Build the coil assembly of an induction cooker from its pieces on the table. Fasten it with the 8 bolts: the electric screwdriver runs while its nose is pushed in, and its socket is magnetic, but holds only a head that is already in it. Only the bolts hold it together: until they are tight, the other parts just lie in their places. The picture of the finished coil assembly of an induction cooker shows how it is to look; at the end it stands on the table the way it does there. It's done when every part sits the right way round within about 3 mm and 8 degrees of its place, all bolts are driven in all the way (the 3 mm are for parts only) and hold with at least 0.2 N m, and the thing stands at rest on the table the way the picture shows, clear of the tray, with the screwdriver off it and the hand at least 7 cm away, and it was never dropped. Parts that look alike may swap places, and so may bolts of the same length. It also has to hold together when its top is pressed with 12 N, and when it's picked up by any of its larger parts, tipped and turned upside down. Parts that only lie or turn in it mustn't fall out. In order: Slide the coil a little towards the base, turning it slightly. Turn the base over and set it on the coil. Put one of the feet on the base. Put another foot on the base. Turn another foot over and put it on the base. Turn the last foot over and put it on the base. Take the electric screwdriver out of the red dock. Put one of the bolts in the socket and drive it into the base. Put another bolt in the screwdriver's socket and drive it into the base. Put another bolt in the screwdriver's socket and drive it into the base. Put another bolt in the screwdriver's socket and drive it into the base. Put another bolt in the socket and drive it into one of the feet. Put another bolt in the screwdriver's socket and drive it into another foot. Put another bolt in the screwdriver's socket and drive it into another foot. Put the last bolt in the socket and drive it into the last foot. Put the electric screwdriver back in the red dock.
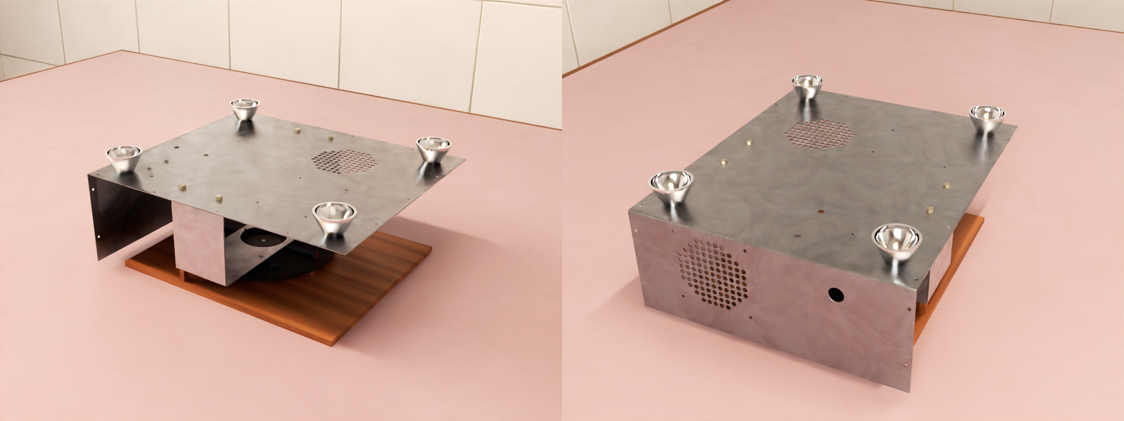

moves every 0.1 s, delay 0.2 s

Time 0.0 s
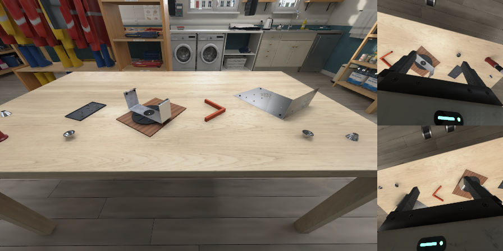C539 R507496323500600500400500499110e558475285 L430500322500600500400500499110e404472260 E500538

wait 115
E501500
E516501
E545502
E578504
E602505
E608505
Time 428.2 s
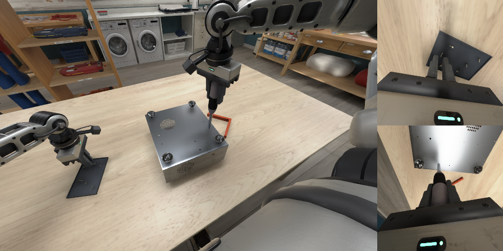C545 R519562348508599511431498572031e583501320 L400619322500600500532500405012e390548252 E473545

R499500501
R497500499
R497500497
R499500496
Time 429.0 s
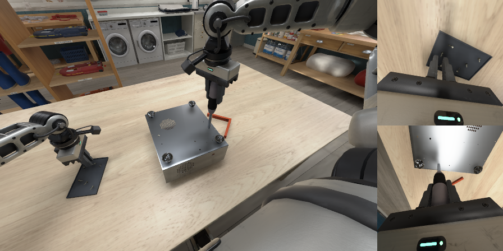C545 R519562348509599511431498572031e582501321 L400619322500600500532500405012e390548252 E473545

R501500503
R499500503
R497500501
R497500499
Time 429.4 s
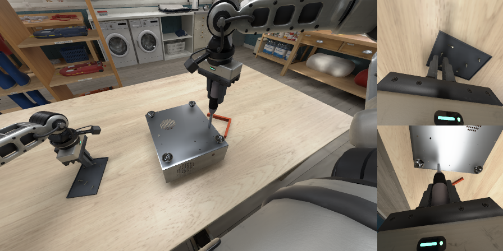C545 R520562349508599510431498572031e584502320 L400619322500600500532500405012e390548252 E473545

R498499497
R499499495
R501500497
R502500500
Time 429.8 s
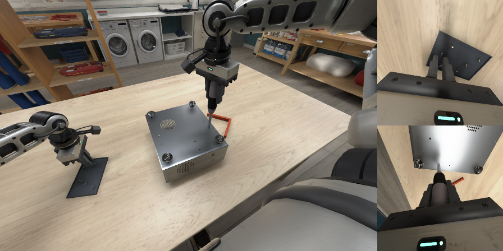C545 R519562349510599510431500572031e582501321 L400619322500600500532500405012e390548252 E473545

R502500501
hold
R501500499
hold
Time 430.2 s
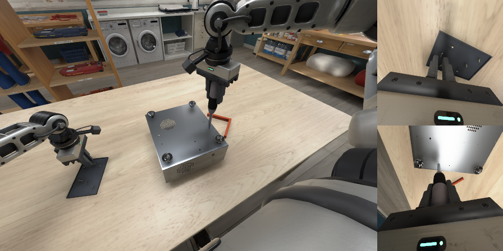C545 R519562348509599510431499572031e583501321 L400619322500600500532500405012e390548252 E473545

hold
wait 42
R501501499 L500501500
R500503499 L500502499
R500505499 L500504499500501500500
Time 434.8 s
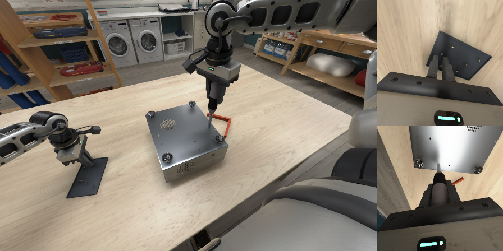C545 R519562348508599510431499572031e583502321 L400619322500600500532500405012e390548252 E473545

R500506499 L500506499
R501505499 L500507499500502500500
L501506499
R501504499 L501505500500501500500
